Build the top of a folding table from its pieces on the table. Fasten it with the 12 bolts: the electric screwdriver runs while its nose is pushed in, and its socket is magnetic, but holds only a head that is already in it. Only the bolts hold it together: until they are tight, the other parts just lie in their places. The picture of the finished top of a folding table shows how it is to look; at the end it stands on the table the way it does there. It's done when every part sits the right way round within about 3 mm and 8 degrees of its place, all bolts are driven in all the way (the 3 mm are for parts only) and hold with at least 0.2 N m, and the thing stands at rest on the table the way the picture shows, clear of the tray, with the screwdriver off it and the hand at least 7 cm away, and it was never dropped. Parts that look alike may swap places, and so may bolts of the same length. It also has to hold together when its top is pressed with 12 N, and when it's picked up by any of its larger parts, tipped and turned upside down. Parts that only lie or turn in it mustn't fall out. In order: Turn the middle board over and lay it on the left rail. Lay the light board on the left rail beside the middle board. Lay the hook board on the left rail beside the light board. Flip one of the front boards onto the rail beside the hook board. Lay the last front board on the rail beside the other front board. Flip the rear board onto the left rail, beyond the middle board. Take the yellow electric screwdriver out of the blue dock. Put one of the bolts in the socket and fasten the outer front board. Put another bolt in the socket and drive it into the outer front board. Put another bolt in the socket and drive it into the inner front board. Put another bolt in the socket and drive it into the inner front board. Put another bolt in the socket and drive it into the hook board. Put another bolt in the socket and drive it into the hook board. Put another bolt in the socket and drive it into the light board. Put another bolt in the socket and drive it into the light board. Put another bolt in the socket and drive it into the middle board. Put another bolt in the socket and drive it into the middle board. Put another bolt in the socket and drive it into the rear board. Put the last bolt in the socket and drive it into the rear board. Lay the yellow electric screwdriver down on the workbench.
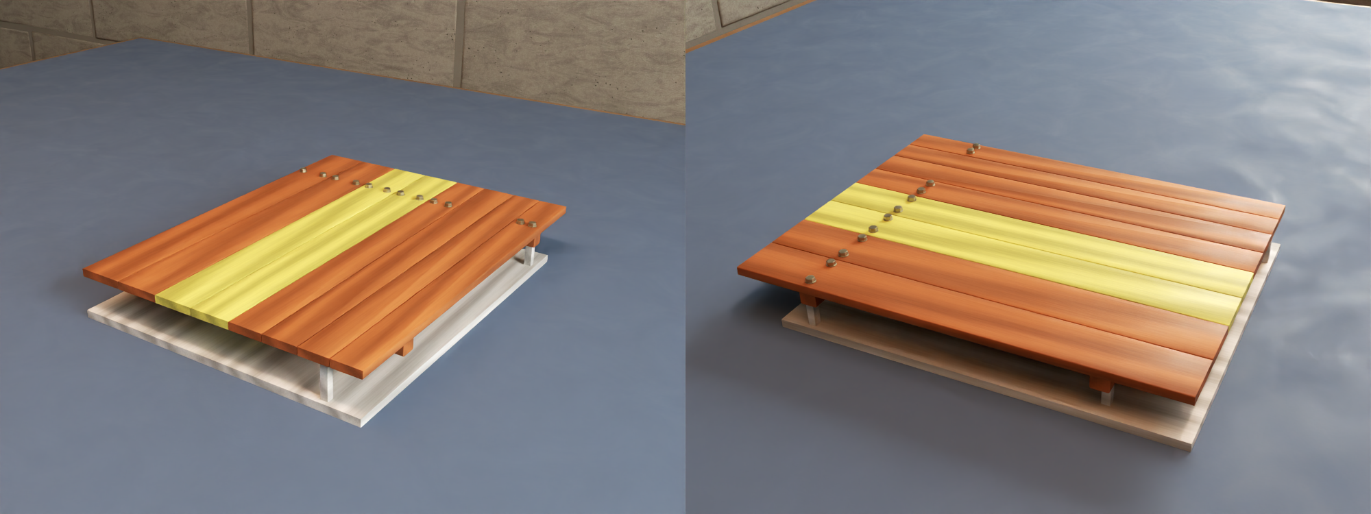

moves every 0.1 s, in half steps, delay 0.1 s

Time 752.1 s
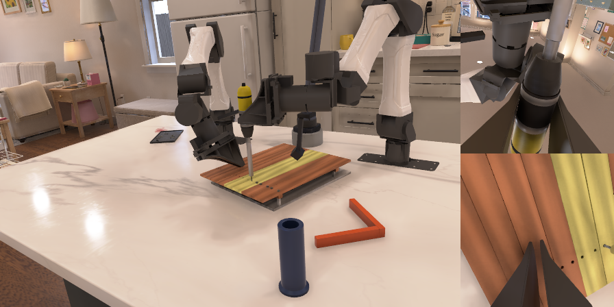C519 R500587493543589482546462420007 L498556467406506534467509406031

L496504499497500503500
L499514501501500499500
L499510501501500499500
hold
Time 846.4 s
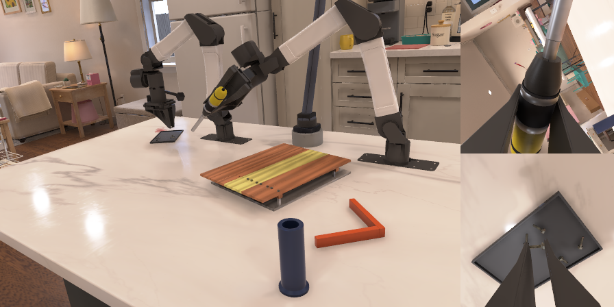C519 R438587608503600493447496416015 L480555508437521425563570467031

R500506500497436503500
R497506500497438503500
R494508500499440504500
R493512501499446504500
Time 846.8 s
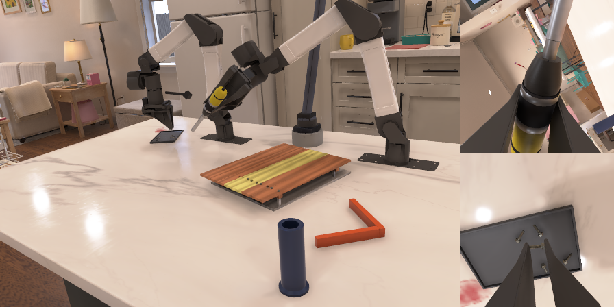C519 R438588608503600494488494401015 L480555508437521425563570467031

R494516500499454501500
R496520499497466500500
R497524497497476500500
R500524500
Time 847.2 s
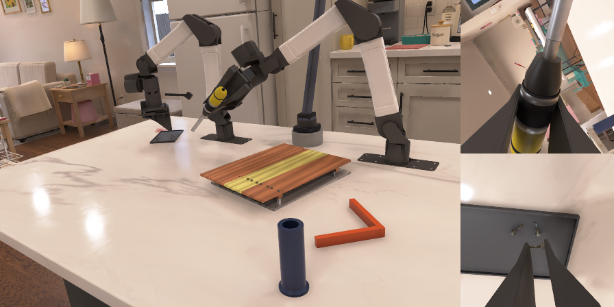C519 R437590608504600494520493402015 L480555508437521425563570467031

R501520499500494500500
R500514497
hold
hold
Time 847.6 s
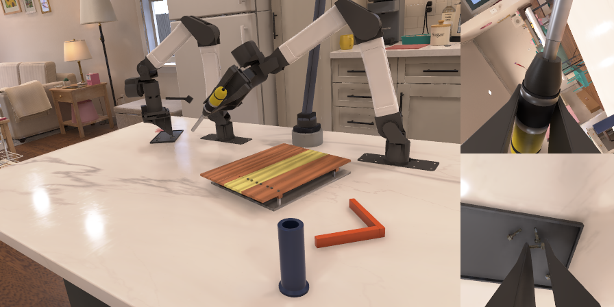C519 R437594608504600494525493403015 L480555508437521425563570467031

hold
hold
R500504500
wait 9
R500508500
R500512500
R500516497
R500516497499500499500
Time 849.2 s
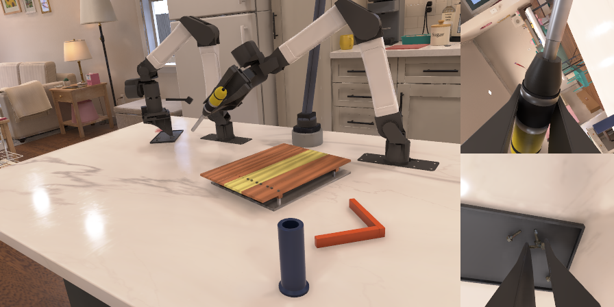C519 R437595608504600494525493403015 L480555508437521425563570467031

R500514497
R500514497
hold
hold
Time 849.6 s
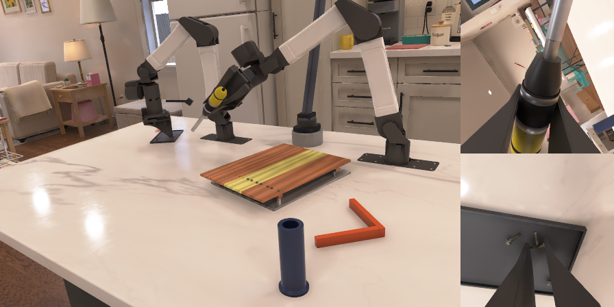C519 R437596608504600494525493403015 L480555508437521425563570467031

hold
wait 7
R497516497
R494518497500500500500
hold
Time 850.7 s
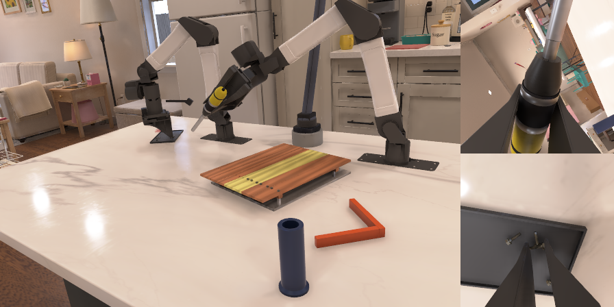C519 R437596608504600494525493404015 L480555508437521425563570467031

R494518497
hold
hold
hold
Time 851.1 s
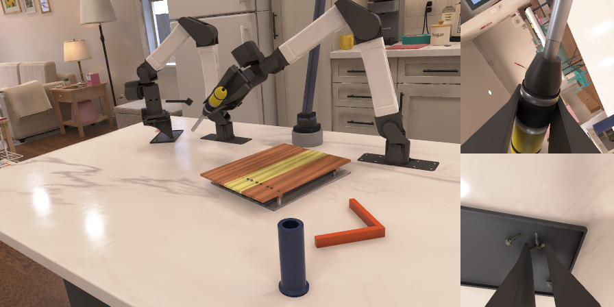C519 R437596608504600494525493403015 L480555508437521425563570467031

hold
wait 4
R493520499
R492526497
R490528496500500503496
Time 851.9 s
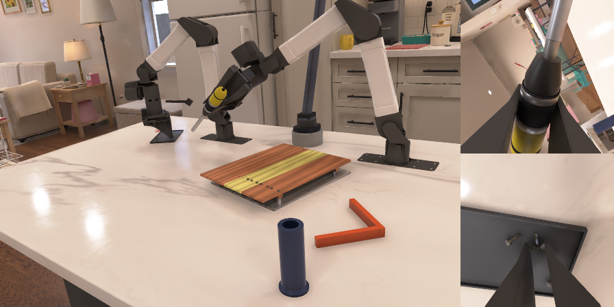C519 R437597608505600494525493403015 L480555508437521425563570467031

R490526499500500503508
R499524499
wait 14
R501514499
R501508499
R500496497
R499484499500500500500
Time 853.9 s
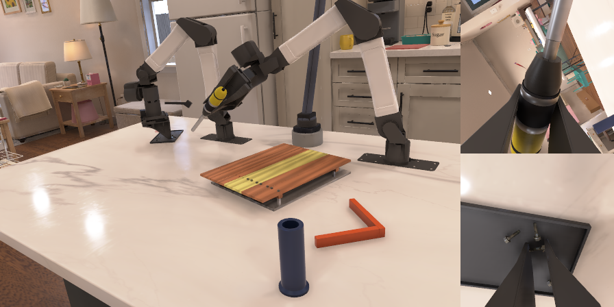C519 R435598608503600495525494403015 L480555508437521425563570467031

R496476501
R493476501
R493482499
R496490499500500503500
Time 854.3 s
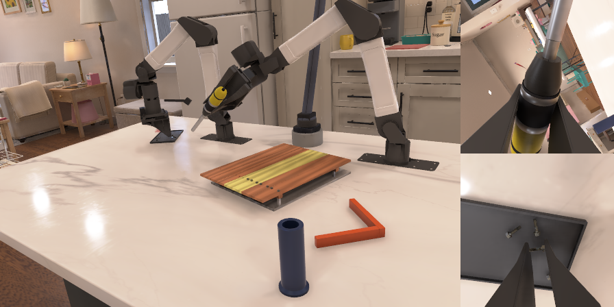C519 R436595608504600495525494403015 L480555508437521425563570467031

hold
hold
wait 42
R501496499500500503500
R504498499499502504500
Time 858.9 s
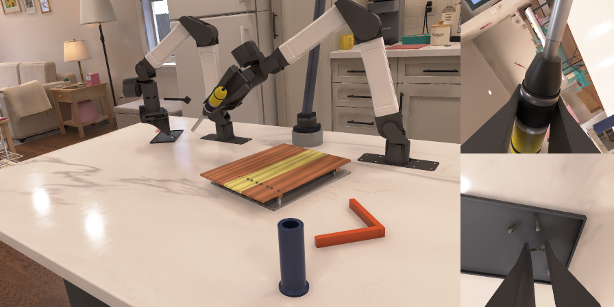C519 R435594608503600495525494403015 L480555508437521425563570467031

R508502500497502506500
R511508497496502507500
R511508497496504510500
R508506500496504510500
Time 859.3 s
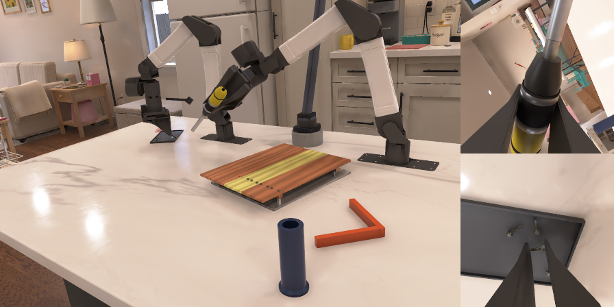C519 R436594608499600493524494403015 L480555508437521425563570467031

R506504500
hold
hold
hold
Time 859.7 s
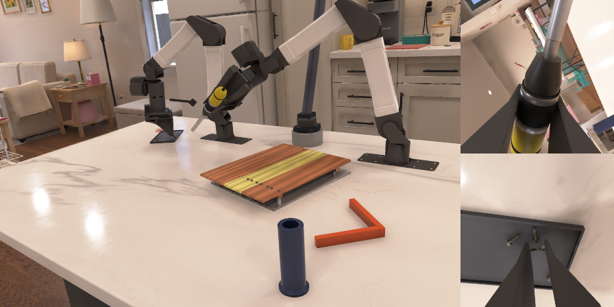C519 R438595608495600492523493403015 L480555508437521425563570467031

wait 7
R500504500
R500508500500500500500
R500512500
R500512500
R500510497
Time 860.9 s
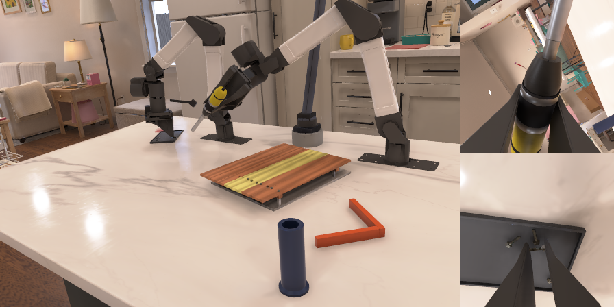C519 R438596608495600492522494403015 L480555508437521425563570467031

hold
hold
hold
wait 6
R501508499
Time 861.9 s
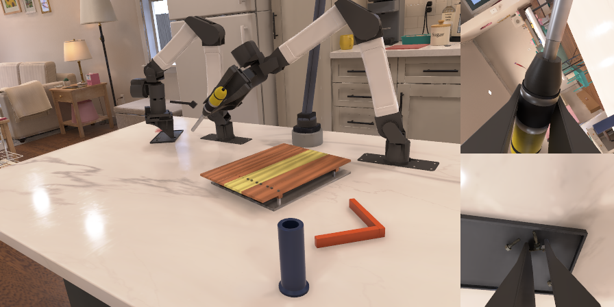C519 R438597608495600492523493403015 L480555508437521425563570467031

R501510499
hold
R500506500
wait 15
R500502500
R500498500
R500488497
R500478500
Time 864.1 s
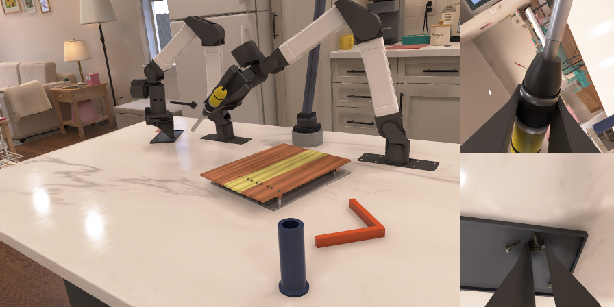C519 R438598608495600492523493403015 L480555508437521425563570467031

R497474503500500503500
R494478500
hold
R499494501
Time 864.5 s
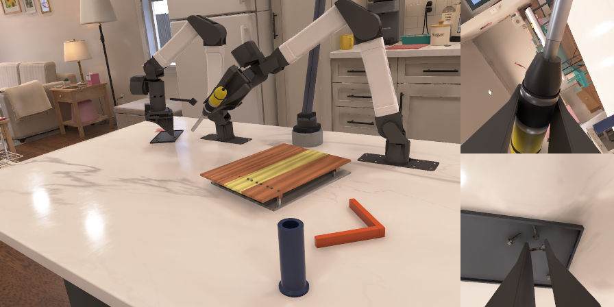C519 R438594608495600492523493403015 L480555508437521425563570467031

hold
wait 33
R494494500500504500500
R484490501500508497500
R472488506500516494500
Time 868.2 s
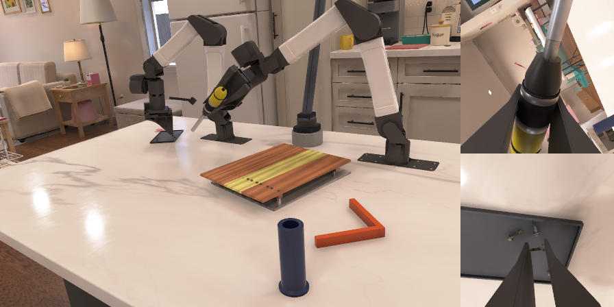C519 R437593608495600492521494403015 L480555508437521425563570467031

R462488510501522490500
R458492511501526490500
R458498511501526490500
R465504510501522490500
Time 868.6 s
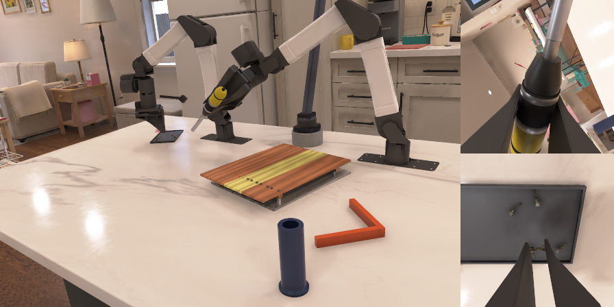C519 R429591610499600493506493400015 L480555508437521425563570467031

R473510510503518492500
R484514507503512494500
R494514506
R499510504
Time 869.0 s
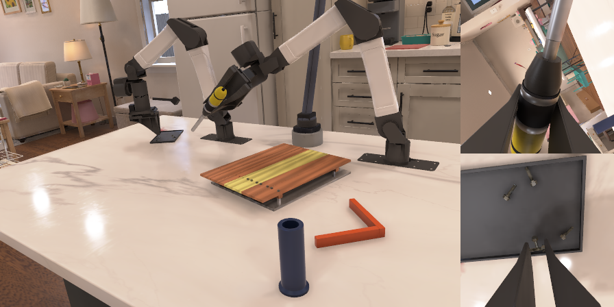C519 R425593611504600494496494400015 L480555508437521425563570467031

hold
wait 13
R501506501
R501510501500500500500
R501514504
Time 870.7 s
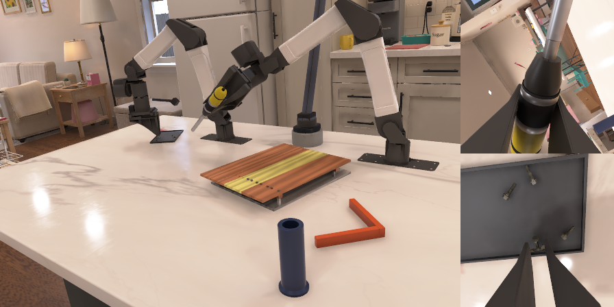C519 R425594611503600494496494400015 L480555508437521425563570467031

R501516501
R500516503
R501516504
hold
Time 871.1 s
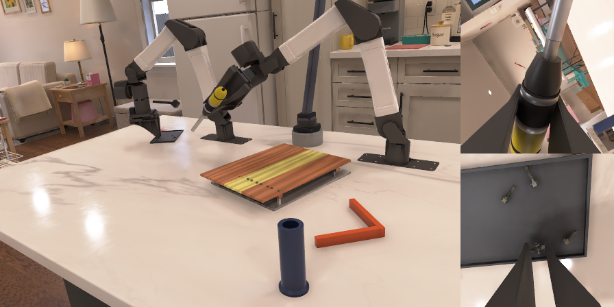C519 R425596612503600494495494400015 L480555508437521425563570467031

R501508501
hold
hold
hold
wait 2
